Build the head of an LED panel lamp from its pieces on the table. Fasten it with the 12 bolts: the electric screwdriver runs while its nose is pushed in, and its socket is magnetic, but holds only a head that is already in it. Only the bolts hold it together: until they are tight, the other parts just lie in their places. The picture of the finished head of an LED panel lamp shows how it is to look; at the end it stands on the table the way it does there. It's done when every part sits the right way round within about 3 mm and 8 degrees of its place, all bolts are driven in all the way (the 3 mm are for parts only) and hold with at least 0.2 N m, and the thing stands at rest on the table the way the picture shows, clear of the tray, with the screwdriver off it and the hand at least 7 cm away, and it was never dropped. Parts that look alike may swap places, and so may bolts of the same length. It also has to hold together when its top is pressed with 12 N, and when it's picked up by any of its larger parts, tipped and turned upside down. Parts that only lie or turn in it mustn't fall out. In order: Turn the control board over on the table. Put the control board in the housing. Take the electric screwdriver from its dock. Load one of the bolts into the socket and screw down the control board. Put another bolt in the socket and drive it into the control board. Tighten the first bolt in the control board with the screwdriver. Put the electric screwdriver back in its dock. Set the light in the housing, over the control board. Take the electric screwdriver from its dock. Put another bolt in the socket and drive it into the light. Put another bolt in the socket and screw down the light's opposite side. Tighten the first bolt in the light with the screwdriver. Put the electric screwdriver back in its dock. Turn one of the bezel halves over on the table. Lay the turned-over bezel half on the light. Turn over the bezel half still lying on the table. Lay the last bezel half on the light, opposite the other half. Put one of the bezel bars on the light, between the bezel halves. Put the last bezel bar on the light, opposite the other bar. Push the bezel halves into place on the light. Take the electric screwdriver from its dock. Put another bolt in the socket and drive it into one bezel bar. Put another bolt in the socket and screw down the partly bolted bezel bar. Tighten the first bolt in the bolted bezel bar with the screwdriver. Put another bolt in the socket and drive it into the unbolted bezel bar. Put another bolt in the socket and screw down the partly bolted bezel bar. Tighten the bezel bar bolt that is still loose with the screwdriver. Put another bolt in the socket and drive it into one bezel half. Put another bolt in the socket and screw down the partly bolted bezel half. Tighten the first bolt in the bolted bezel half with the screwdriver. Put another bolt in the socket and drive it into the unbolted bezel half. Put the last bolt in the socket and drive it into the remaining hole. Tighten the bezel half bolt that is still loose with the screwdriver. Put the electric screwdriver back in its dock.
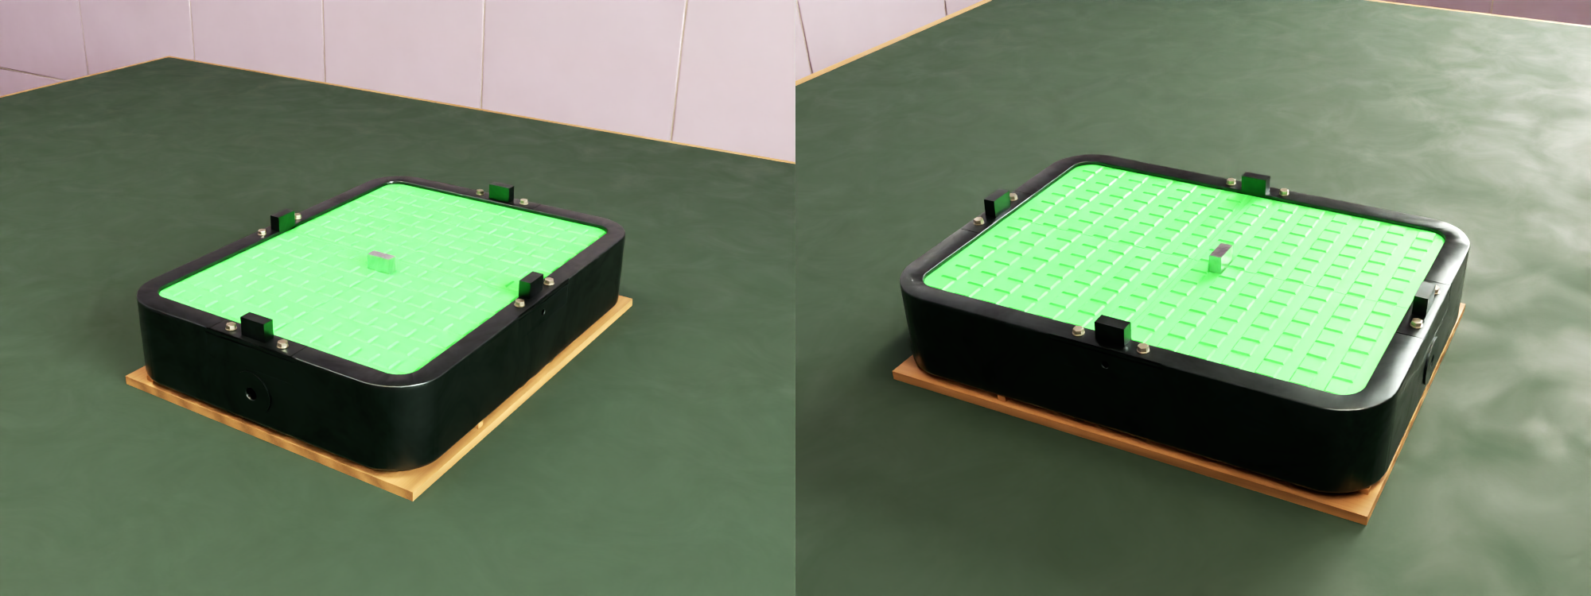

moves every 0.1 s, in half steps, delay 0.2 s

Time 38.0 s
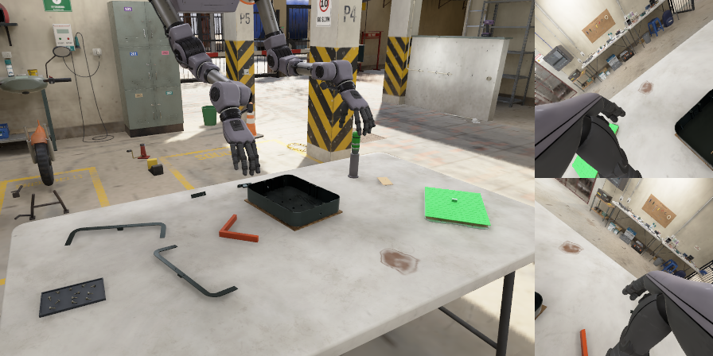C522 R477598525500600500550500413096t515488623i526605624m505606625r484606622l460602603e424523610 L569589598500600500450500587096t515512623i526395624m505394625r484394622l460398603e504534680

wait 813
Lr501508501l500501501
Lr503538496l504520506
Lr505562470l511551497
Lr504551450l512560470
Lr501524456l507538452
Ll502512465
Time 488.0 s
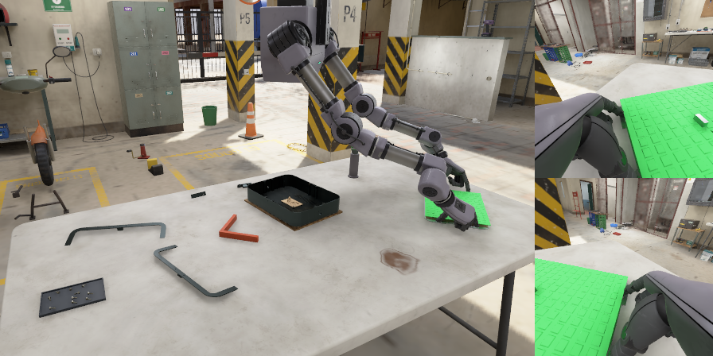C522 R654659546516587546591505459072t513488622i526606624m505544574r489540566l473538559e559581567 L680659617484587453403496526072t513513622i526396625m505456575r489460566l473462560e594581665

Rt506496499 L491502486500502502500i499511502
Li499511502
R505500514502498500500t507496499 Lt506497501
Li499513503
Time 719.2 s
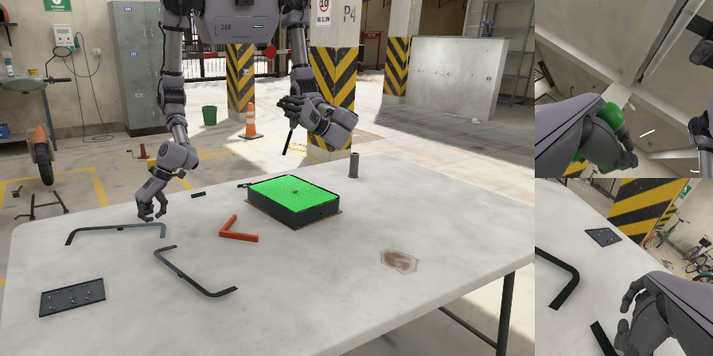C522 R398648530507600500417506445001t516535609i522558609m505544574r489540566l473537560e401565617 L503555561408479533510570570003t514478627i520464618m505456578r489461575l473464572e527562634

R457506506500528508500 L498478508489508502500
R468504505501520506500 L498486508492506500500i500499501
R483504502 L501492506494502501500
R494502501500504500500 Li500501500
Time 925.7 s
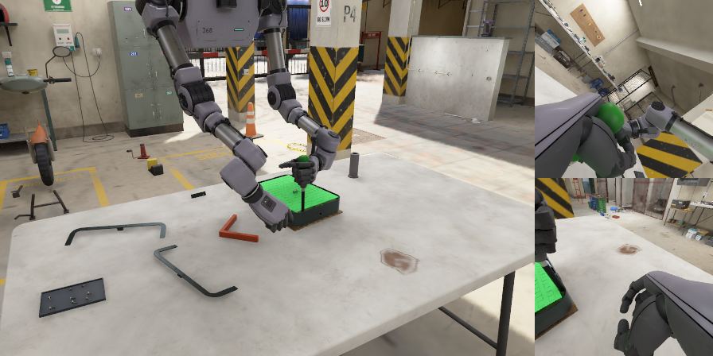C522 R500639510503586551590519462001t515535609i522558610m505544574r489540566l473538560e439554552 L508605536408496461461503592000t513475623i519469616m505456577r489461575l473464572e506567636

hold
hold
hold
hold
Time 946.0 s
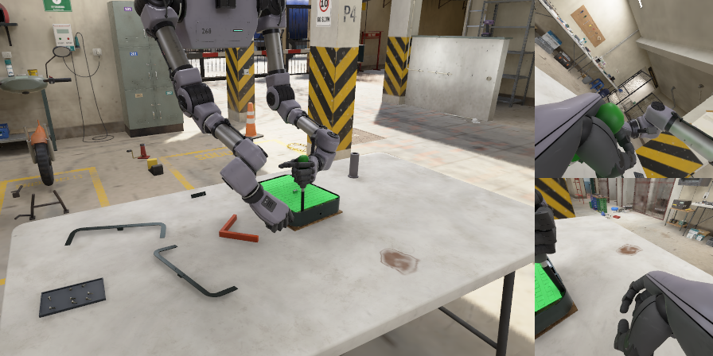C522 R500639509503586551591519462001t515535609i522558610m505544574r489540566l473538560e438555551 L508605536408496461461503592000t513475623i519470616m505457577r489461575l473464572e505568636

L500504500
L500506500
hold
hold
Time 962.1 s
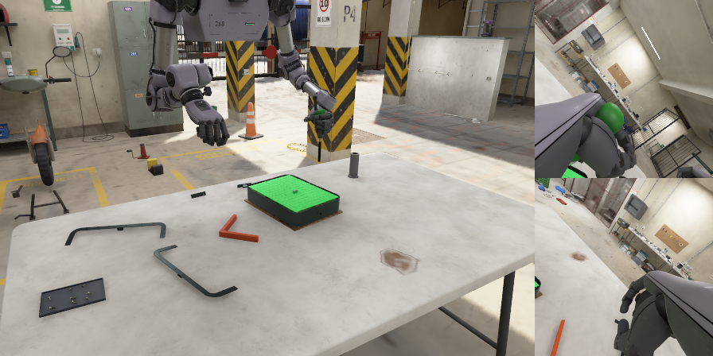C522 R460582521506600494571492430001t515535609i522558610m505544574r489540566l473538560e403562608 L536581600435495424424503565000t513476623i519470616m505457577r489461575l473464572e523546719

B483567500
B483566501
B483565501
B484560500
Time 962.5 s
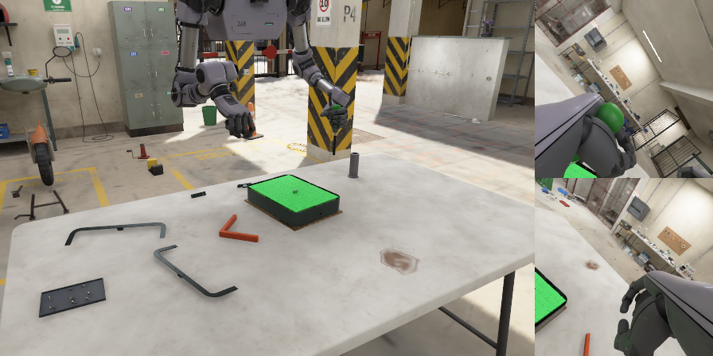C522 R478582543506600494571492430001t515535609i522558610m505544574r489540566l473538560e422562630 L555581622435495424424503565000t513476623i519470616m505457577r489461575l473464572e541546741

B485556500
B487549500
B489541500
B492533500
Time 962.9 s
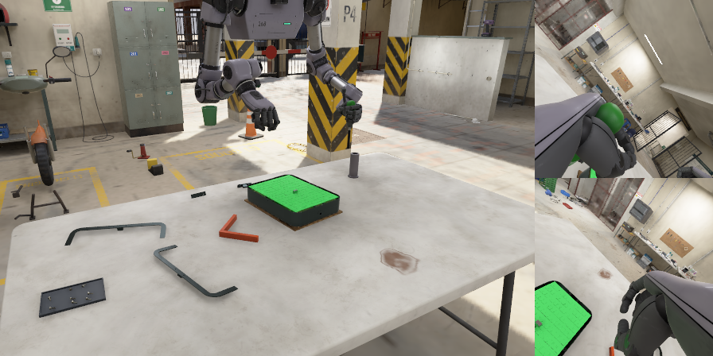C522 R495582563506600494571492430001t515535609i522558610m505544574r489540566l473538560e438562649 L572581642435495424424503565000t513476623i519470616m505457577r489461575l473464572e557546760

B494523500
B497512500
hold
hold
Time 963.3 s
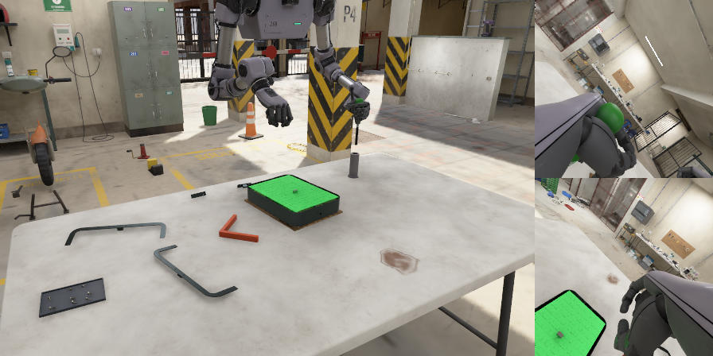C522 R504582573506600494571491430001t515535609i522558610m505544574r489540566l473538560e445562658 L580581653435495424424503565000t513476623i519470616m505457577r489461575l473464572e564546769

hold
hold
hold
hold
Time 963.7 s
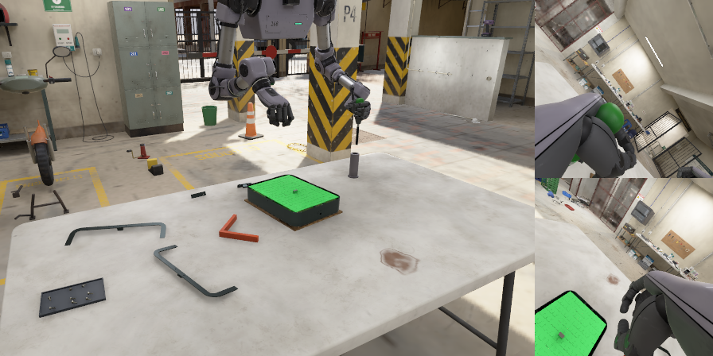C522 R504582573506600494571492430001t515535609i522558610m505544574r489540566l473538560e444562658 L580581652435495424424503565000t513476623i519470616m505457577r489461575l473464572e564546768

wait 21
Li499517486
hold
hold
hold
hold
hold
hold
hold
hold
hold
hold
hold
L499506498
L498514493
L496524491
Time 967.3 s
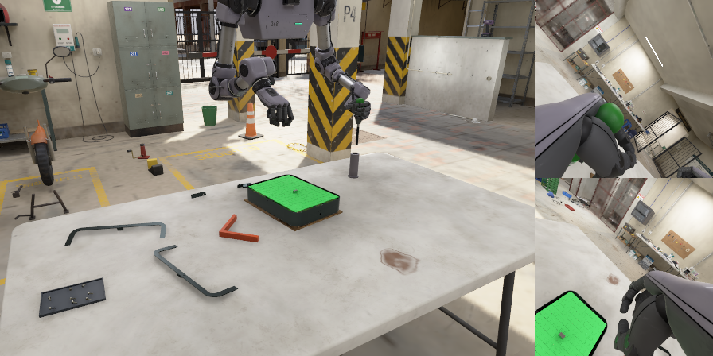C522 R504582573506600494571492430001t515535609i522558610m505544574r489540566l473538560e445562658 L580581652435495424424503565000t513476623i519469616m505457577r489461575l473464572e564547768

L498532491
L497528495
L499520498
L500510500
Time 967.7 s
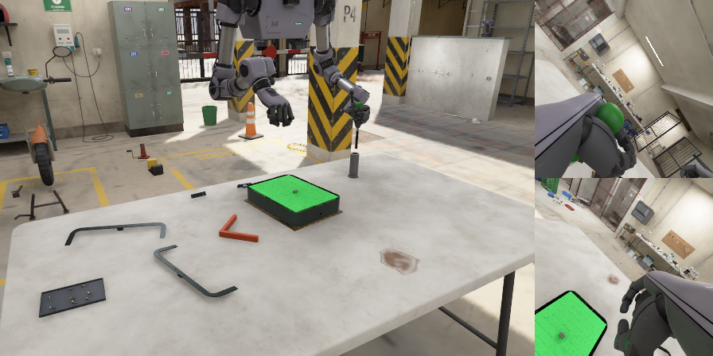C522 R504582573506600494571492430001t515535609i522558610m505544574r489540566l473538560e445562658 L579587651435495424424503565000t513476623i519469616m505457577r489461575l473464572e561550764

L500504500
hold
hold
hold
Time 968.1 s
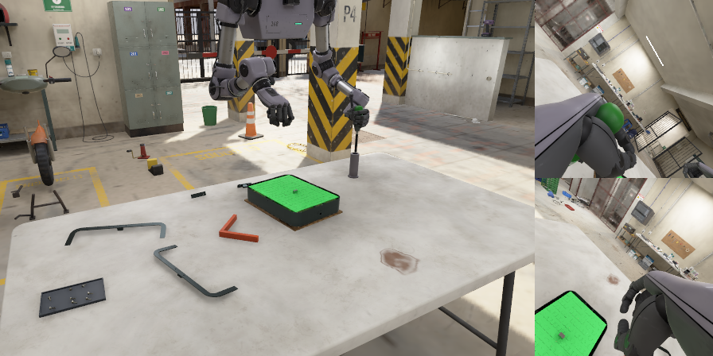C522 R504582573506600494571492430001t515535609i522558610m505544574r489540566l473538560e445562658 L579589650435495424424503565000t513476623i519470616m505457577r489461575l473464572e560551763

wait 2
L502502500
L500506500
L500510500
L500512500
L500510500
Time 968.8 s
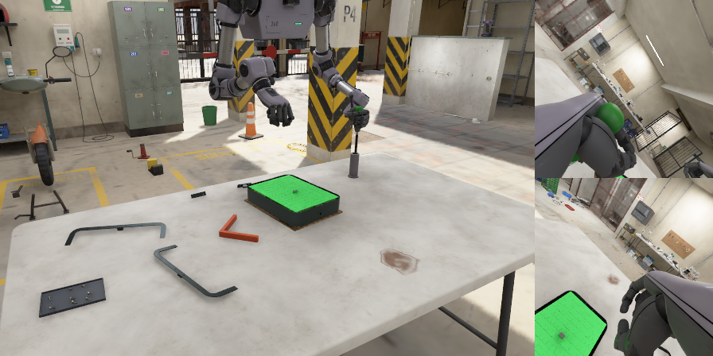C522 R504582573506600494571492430001t515535609i522558610m505544574r489540566l473538560e445562658 L579590650435495424424503565000t513476623i519470616m505457577r489461575l473464572e560551762

L500510500
L500512500
L502512500
L502510500
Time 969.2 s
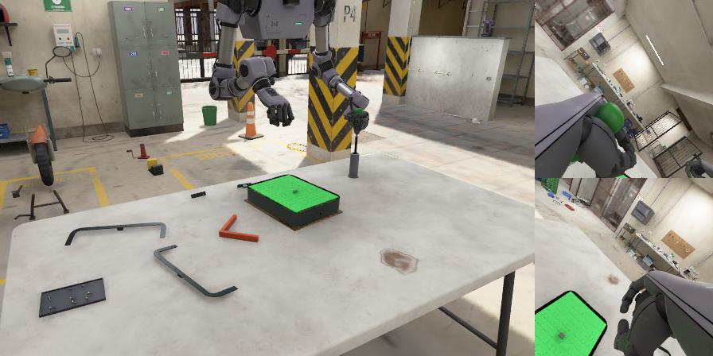C522 R504582573506600494571492430001t515535609i522558610m505544574r489540566l473538560e445562658 L579592651435495424424503565000t513476623i519470616m505457577r489461575l473464572e559552761

L500510500
L500508500
L500504500
L502502500
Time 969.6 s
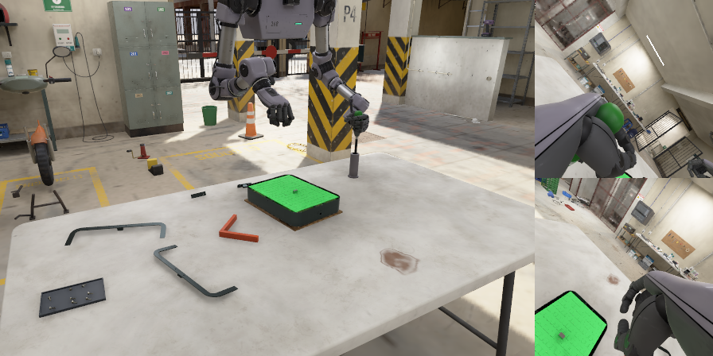C522 R504582573506600494571492430001t515535609i522558610m505544574r489540566l473538560e445562658 L579595651435495424424503565000t513476623i519470616m505457577r489461575l473464572e559553759

hold
hold
hold
hold
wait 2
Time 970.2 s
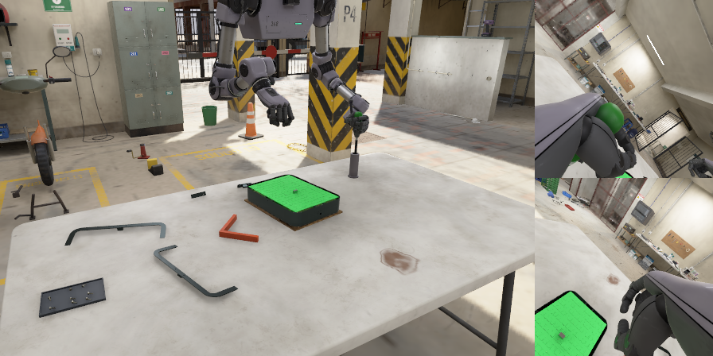C522 R504582573506600494571492430001t515535609i522558610m505544574r489540566l473538560e445562658 L579595651435495424424503565000t513476623i519470616m505457577r489461575l473464572e559553759

L500504500
L498512500
L498526500
L498546500
L498560500
L498562500
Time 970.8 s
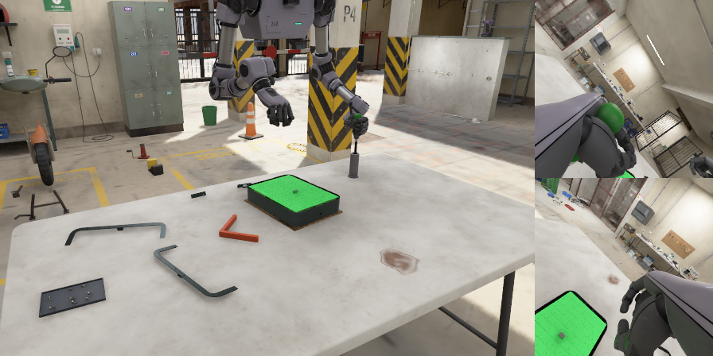C522 R504582573506600494571492430001t515535609i522558610m505544574r489540566l473538560e445562658 L579599651435495424424503565000t513476623i519470616m505457577r489461575l473464572e559555755

L500556502
L501542502
L502526500
hold
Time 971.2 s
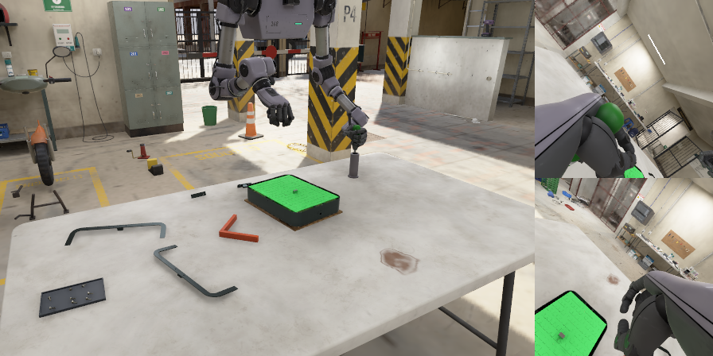C522 R504582573506600494571491430001t515535609i522558610m505544574r489540566l473538560e445562658 L578612651435495424424503565000t513476623i519470616m505457577r489461575l473464572e560558746

hold
L500500500
hold
hold
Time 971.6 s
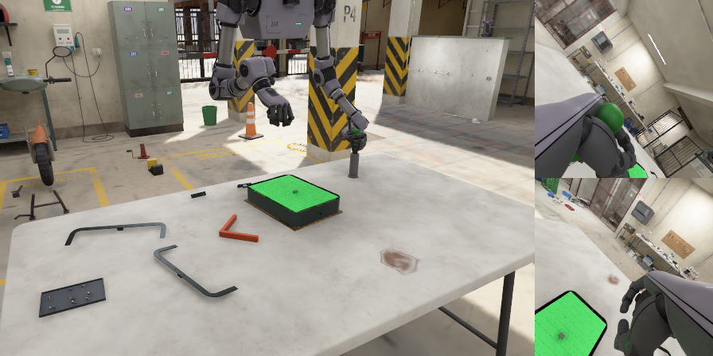C522 R504582573506600494571492430001t515535609i522558610m505544574r489540566l473538560e445562658 L578614651435495424424503565000t513476623i519470616m505457577r489461575l473464572e561559745

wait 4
L502502499
L502506499
L500508498
L500510500
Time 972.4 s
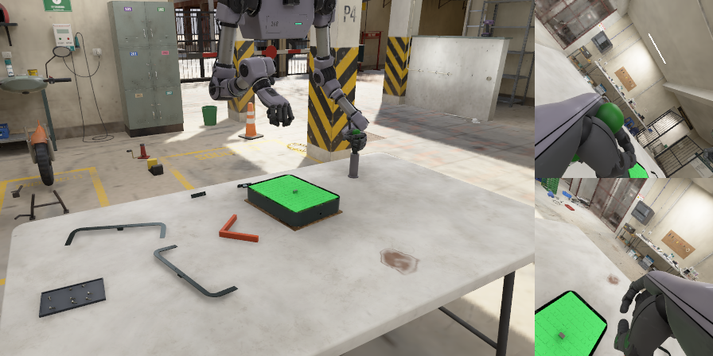C522 R504582573506600494571492430001t515535609i522558610m505544574r489540566l473538560e445562658 L579615651435495424424503565000t513476623i519470616m505457577r489461575l473464572e561559744

L502512500
L502512499
L500498500
L500498500
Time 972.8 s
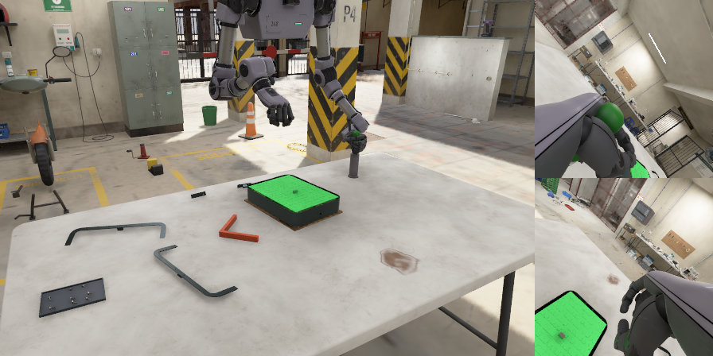C522 R504582573506600494571492430001t515535609i522558610m505544574r489540566l473538560e445562658 L579617651435495424424503565000t513476623i519470616m505457577r489461575l473464572e561559743

hold
L502500499500500500500
hold
hold
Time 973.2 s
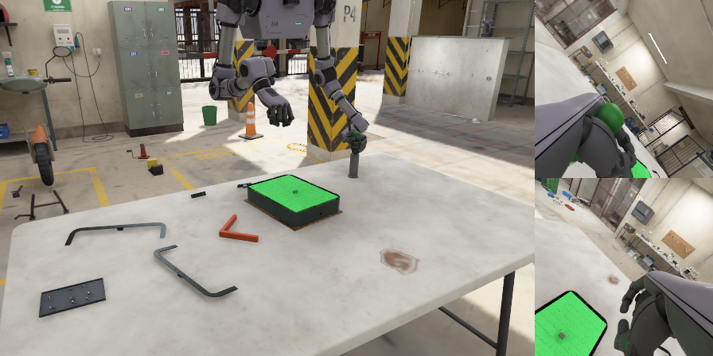C522 R504582573506600494571492430001t515535609i522558610m505544574r489540566l473538560e445562658 L579617651436495424424503564000t513476623i519470616m505457577r489461575l473464572e561559743

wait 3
Lt504486498i499513490r500500494l500500491
Lt503493500i500496502m500499503r500501497l500499492
Lt502509503i503463513m500490528r500500513l500501500
Lt500526502i506436510m500463545r499476540l498491524
Lt500533499i506440503m500448540r496442545l492460536
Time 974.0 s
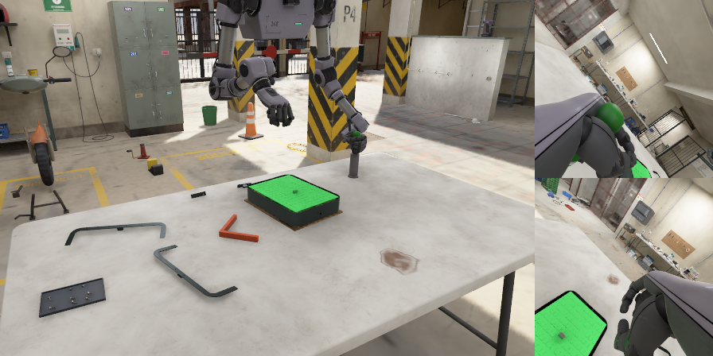C522 R504582573506600494571492430001t515535609i522558610m505544574r489540566l473538560e445562658 L579617651436496424423503564006t515477625i520458622m505456586r489462578l473464574e561559743

L497498497498500501500i504464496m500449518r495442528l488441526
Lt502510498i502484496m500477504
Lt501506498m500488499r499486499l495476495
Lr499491499l498489496
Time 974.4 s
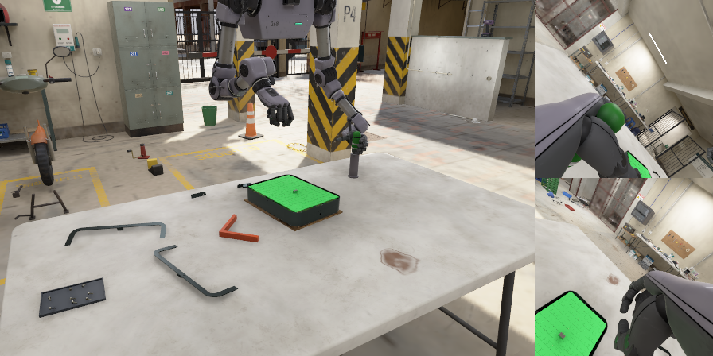C522 R504582573506600494571491430001t515535609i522558610m505544574r489540566l473538560e445562658 L579617651436495424423503564096t515511623i526397625m505399626r485403623l463409608e562559743

Ll499493497
Lt500499500
hold
hold
hold
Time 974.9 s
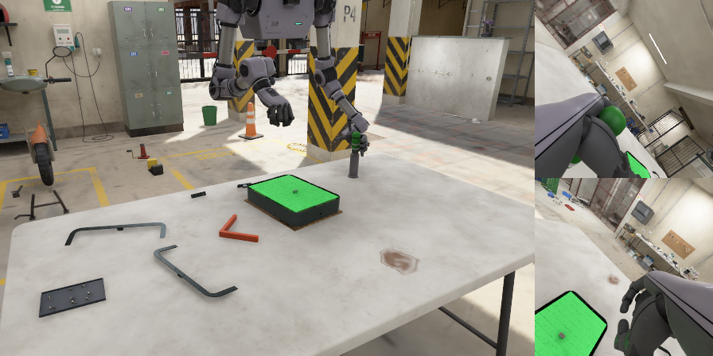C522 R504582573506600494571491430001t515535609i522558610m505544574r489540566l473538560e445562658 L579617651436495424424503564096t515513622i526394624m505394625r484394622l460398603e561559743

L500502500
L505502505
L511500513
L521500526
L532500539
L540498549
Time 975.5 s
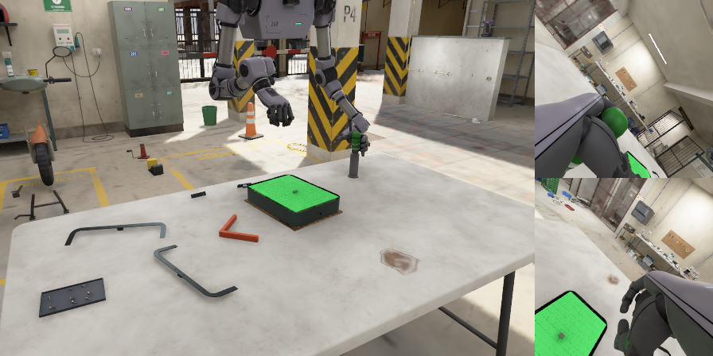C522 R504582573506600494571491430001t515535609i522558610m505544574r489540566l473538560e445562658 L581617652436495424424503564096t515513622i526394624m505394625r484394622l460398603e564559744

L544500556
L545502558
L545502552
L534500539
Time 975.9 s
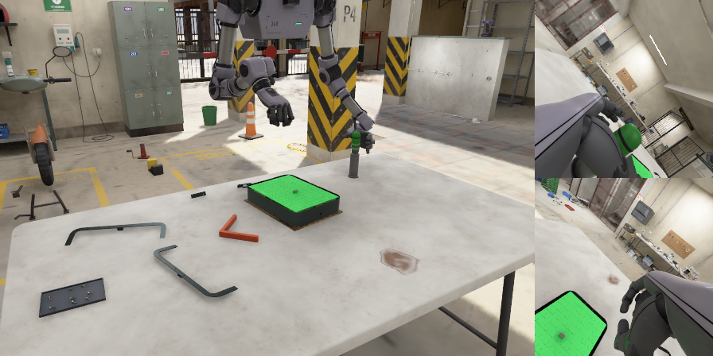C522 R504582573506600494571491430001t515535609i522558610m505544574r489540566l473538560e444562658 L589617663436495424424503564096t515513622i526394624m505394625r484394622l460398603e571556747

L516500520
L503500505
hold
hold
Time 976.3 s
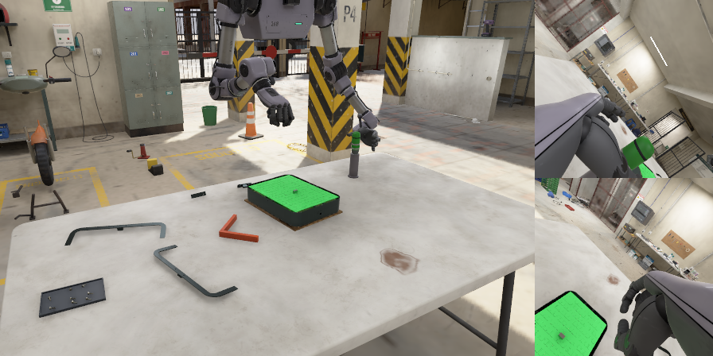C522 R504582573506600494571491430001t515535609i522558610m505544574r489540566l473538560e445562658 L595617670436495424423503564096t515513622i526394624m505394625r484394622l460398603e574555748

hold
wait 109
Rt500498502i500503504m500500502
Rt499489510i501514513m500502516
Rt499473516i503532516m500515537
